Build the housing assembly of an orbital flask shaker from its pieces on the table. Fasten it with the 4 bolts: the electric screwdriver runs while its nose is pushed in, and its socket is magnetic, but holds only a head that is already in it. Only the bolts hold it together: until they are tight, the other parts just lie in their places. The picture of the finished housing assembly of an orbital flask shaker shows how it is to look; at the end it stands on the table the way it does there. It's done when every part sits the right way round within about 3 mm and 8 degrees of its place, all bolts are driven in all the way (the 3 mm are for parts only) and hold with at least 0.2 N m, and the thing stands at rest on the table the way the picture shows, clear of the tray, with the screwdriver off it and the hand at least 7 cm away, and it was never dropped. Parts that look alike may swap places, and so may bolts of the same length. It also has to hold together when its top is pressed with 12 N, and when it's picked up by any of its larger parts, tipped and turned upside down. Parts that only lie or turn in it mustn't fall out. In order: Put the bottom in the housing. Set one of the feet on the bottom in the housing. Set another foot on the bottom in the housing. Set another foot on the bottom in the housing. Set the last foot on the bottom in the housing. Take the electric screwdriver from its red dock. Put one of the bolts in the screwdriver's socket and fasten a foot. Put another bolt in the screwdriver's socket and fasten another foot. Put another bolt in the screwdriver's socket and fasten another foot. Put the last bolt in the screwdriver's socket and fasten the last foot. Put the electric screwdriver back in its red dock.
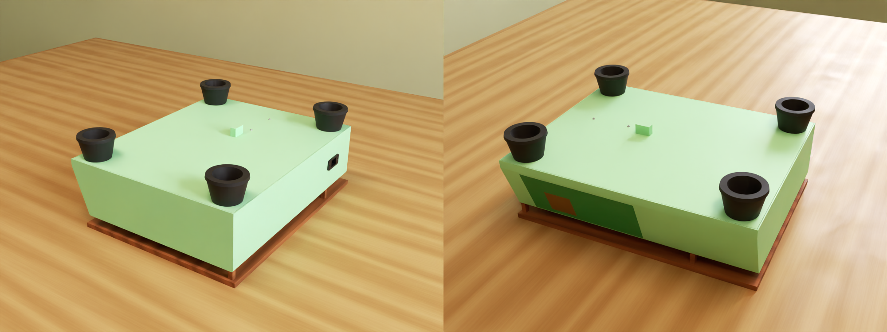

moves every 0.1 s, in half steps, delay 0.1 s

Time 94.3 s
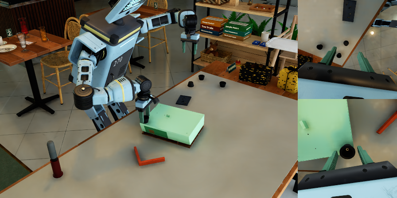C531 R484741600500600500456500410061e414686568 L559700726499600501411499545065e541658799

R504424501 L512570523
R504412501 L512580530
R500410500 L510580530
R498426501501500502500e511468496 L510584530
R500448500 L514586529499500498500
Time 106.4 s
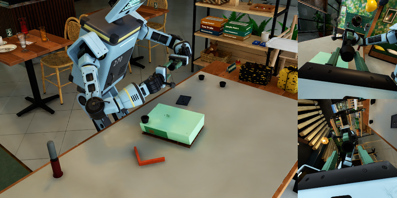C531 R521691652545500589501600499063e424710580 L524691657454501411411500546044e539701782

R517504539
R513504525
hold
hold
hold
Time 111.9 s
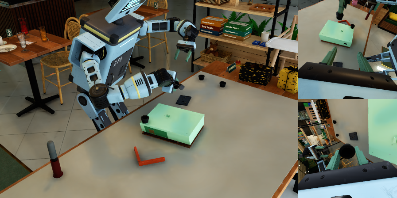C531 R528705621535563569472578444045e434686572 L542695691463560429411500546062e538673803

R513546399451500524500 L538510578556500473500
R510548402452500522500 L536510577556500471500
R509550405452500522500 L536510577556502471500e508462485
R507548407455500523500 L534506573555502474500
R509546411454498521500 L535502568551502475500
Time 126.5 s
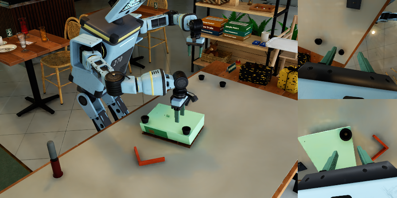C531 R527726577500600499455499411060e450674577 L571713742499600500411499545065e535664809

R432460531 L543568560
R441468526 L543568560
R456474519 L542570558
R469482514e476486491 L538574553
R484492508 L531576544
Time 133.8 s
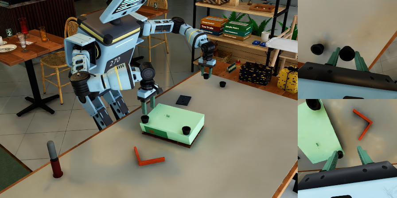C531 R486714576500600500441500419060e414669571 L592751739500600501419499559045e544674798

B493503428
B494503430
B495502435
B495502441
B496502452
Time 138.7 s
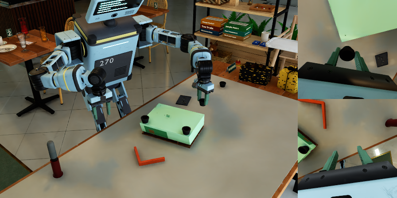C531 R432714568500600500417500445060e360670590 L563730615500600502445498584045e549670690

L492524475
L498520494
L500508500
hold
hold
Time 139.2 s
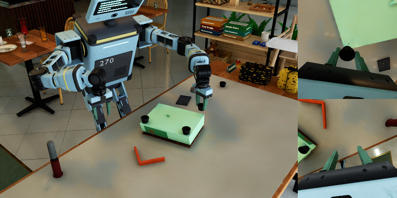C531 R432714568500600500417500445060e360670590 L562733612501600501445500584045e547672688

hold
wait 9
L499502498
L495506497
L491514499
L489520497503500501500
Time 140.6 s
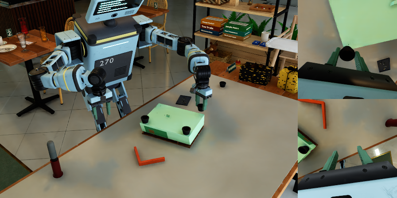C531 R432714568500600500417500445060e360670590 L561735612501600501445500584045e547673687

L489524497
L491524497
L496522499
L500516500
L501512497
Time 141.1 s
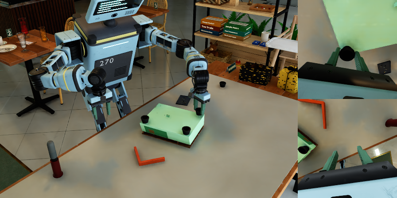C531 R432714568500600500417500445060e360670590 L559741612500600502445498583045e545675686

L499510498
L498508501
L500506500
L500504500
L500504500
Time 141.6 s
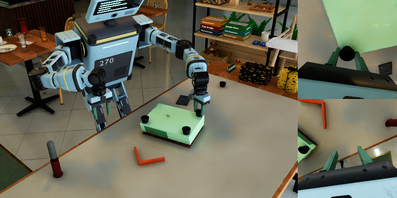C531 R432714568500600500417500445060e360670590 L559743611500600502445498583045e544677685

hold
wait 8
L500504500500500500515
hold
hold
hold
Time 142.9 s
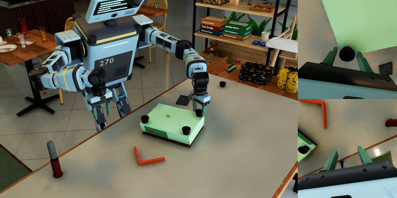C531 R432714568500600500417500445060e360670590 L559743611500600502445499583060e544677685

hold
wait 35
L501490502
L504470507
L513458525500498500506
L527458556500496500500
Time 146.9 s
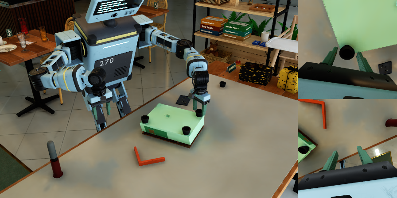C531 R432714568500600500417500445060e360670590 L560740612500600502445499584060e546675686

L541470579500494500500
L548484587500492500500
L549494591500492500500
L550496595501494502500
L548498594501494502500
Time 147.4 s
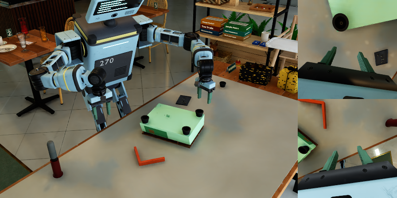C531 R432714568500600500417500445060e360670590 L570733632501600501440499580066e560672708

L546496594500492500500
L543496593500492500500
L545498591501492502500e512488580
L546502590501492502500
L549502591500492500500
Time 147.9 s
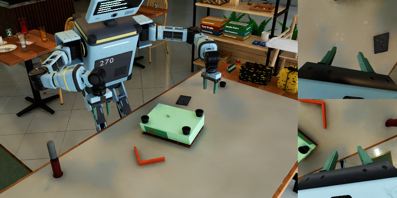C531 R432714568500600500417500445060e360669590 L583732658500600501435499576066e566670732

L548508594502494499500
L545508593500494500500
L543510591500492500500
L541510594500492500500
L542512596500492500500
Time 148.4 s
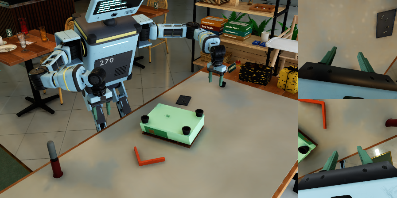C531 R432714568500600500417500445060e360669590 L596734683500600501430499571066e565669753

L544514595500492500500
L546516594500492500500
L545518593501494502500
L549520591502494499500
L548518589502492499500
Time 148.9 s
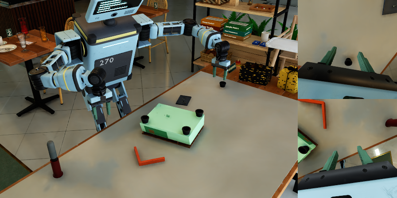C531 R432714568500600500417500445060e360669590 L608738709499600501425499566066e562669769

L545522584500492500500
L541530579500494500500
L530536560500496500500
L514538531
L505530509
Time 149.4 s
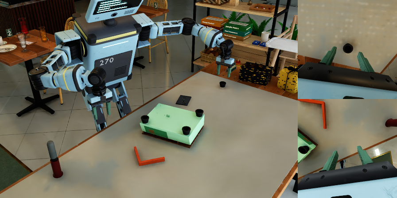C531 R432714568500600500417500445060e360669590 L620746731499600501421499561066e560669774

L501514502
hold
hold
hold
hold
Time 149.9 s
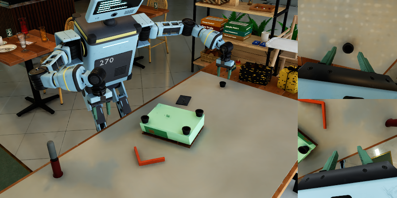C531 R432714568500600500417500445060e360669590 L620750732499600501421499561066e560670773

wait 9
L501504502500498500496
L499516504
L501528508
L502538512
L501542510
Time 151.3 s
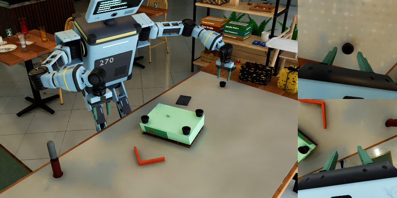C531 R432714568500600500417500445060e360669590 L620754734499600501421499561062e560671773

L500540506
L499536503
L500530500
L500524500e504502488
L503512501
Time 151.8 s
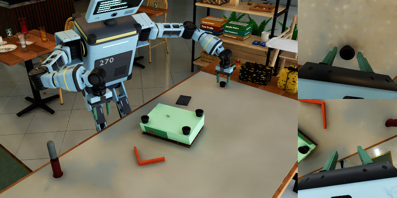C531 R432714568500600500417500445060e360669590 L620764735499600501421499561062e561674769

hold
hold
L498500501500500500460
L500500500500500500460
L500500500500500500460
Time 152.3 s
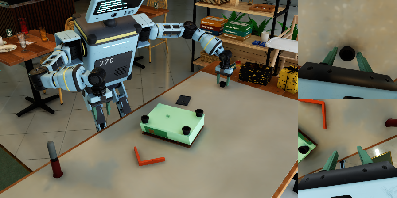C531 R432714568500600500417500445060e360670590 L620765735499600501421499561052e561674769

L500500500500500500490
L500500500500500500490
L500500500500500500490
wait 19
L500490500
L497470499
L487450492
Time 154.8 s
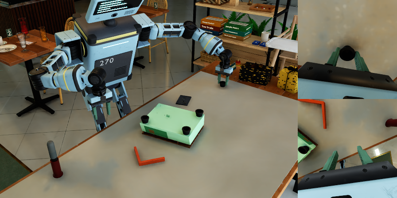C531 R432714568500600500417500445060e360670590 L620763735499600501421499561045e561674769

L467438477
L448440458
L433456442
L426468434
L425470432
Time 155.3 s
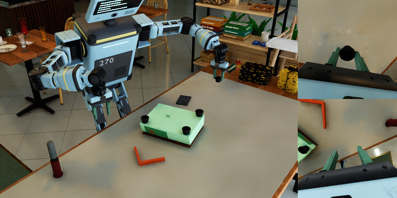C531 R432714568500600500417500445060e360670590 L606748723500600501421499561045e558668778

L424470435
L420474436
L419476438
L421474438
L422474435
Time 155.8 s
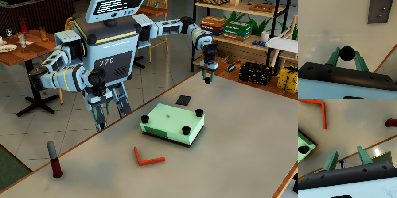C531 R432714568500600500417500445060e360670590 L586741707500600501420499561045e558668777

L423474433
L423476433e519500454
L421478431
L422480437
L421486440
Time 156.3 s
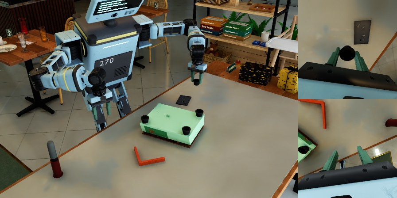C531 R432714568500600500417500445060e360670590 L564735689500600501421499561045e563669766

L424490441
L420494436
L420494436
L419492434e504502410
L419488434
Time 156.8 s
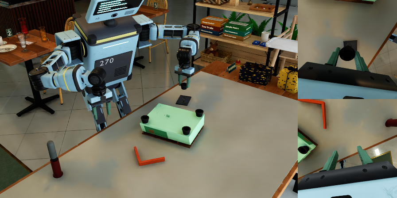C531 R432714568500600500417500445060e360669590 L540732670500600501421499561045e566671742

L420486436
L421488438
L422486435
L422490435e476498401
L422496435
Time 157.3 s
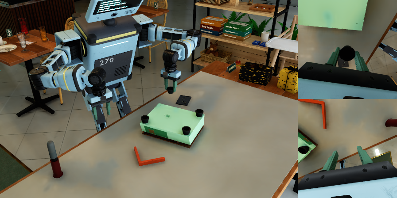C531 R432714568500600500417500445060e360669590 L521729654500600501421499561045e564672721

L439508449
L470522472
L489528491
hold
hold
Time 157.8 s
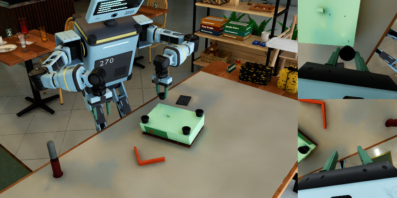C531 R432714568500600500417500445060e360670590 L510733645500600501421499561045e558674705

hold
hold
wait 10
L497504499
L494512494
L490518489
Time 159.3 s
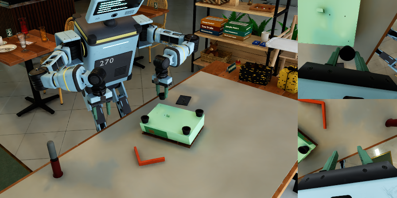C531 R432714568500600500417500445060e360670590 L509733645500600501421499561045e558675705

L489522485
L491524486
L492524490
L496520495
L499518498
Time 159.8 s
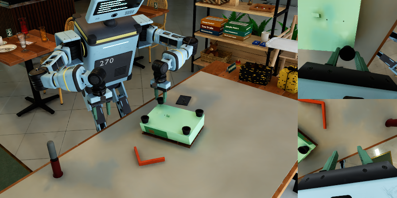C531 R432714568500600500417500445060e360670590 L507739641500600501421499561045e555678701

L500514500
L498510501
L500508500
L500508500
hold
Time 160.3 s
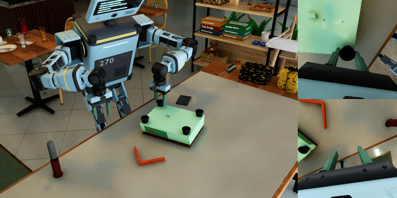C531 R432714568500600500417500445060e360670590 L507743641500600501421499561045e555680701

hold
hold
hold
hold
L500502500
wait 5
L500502500500500500515
hold
L500502500
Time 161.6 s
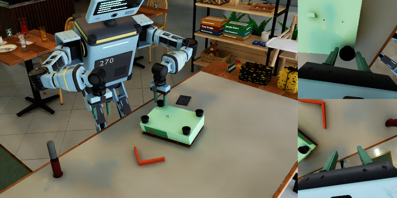C531 R432714568500600500417500445060e360670590 L507743641500600501421499561059e555680701

hold
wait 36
R497500499500498500500 L500496500
R486500488500488500500 L501482502
R471500476500478500500 L506466504
R450500464500464500500 L518448511
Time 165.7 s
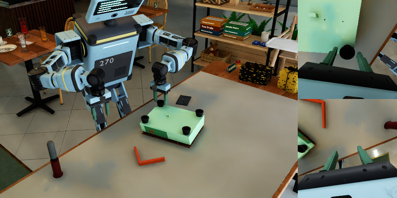C531 R430714566500600500420500440060e359670590 L507740642500600501421499561060e555679701

R434500452500450500500 L532436521
R428502446500444500500 L550440532
R425502445500442500500 L563452538e526466561
R425502445500440500500 L568458541
R422502443500440500500 L569460543
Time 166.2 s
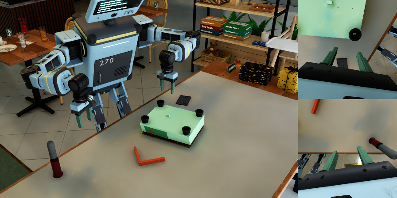C531 R412714552500600500458500409060e349669594 L519725649500600500421500561060e561671712

R422504443500442500500 L569464545
R422498441500442500500 L569466545
R421496440500440500500 L566472548
R422496437498440501500 L561476545
R426498440498444501500 L545482534
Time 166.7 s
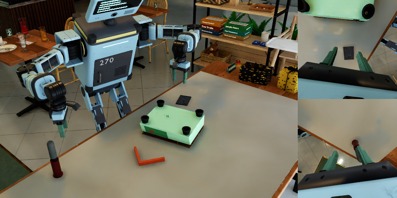C531 R390714536500600500512500401060e343668596 L538716662500600500421499561060e566667731

R429500445500448500500 L530488520
R446502459500458500500 L515494508
R468502475498472501500
R485500486499486503500 L501500502
hold
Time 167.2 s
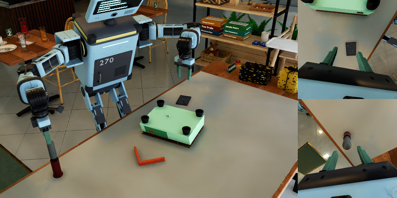C531 R376714525500600500548500412060e344667595 L544714665500600501421499561060e566666739

R500500500 L500500500
hold
hold
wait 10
R503504501
R506518504
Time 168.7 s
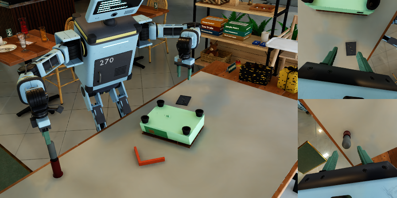C531 R375714525500600500549500413060e345667595 L544714665500600501421499561060e566666739

R509534508
R508546506
R508550504
R505554503
R503554501
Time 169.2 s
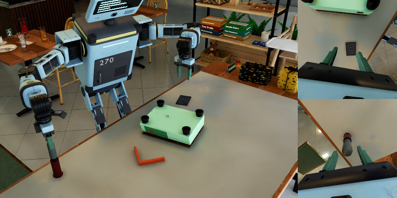C531 R377723526499600500549500413060e344670596 L544714665500600501421499561060e566666739

R501548502
R501536504e496506501
R501518502 Le500494500
R500504500
hold
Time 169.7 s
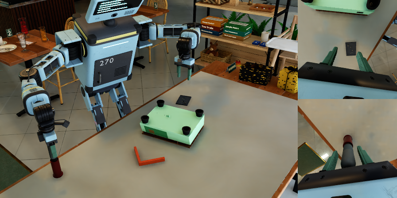C531 R378734526500600500549500413060e344673596 L544714665500600501421499561060e566665739

R500504500500500500460
R500500500499500498460
R500498500500500500460
R500498500500500500460
R500500500500500500467
